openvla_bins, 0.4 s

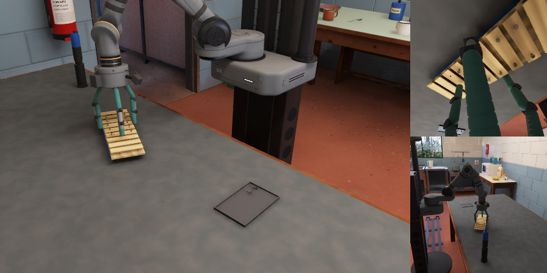R -276 -30 1218, 4 94 35, -35 -32 88, 110. Base. Camera 612, 1 -87 -49

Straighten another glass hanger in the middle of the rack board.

129 127 129 123 130 127 213 128 128 128
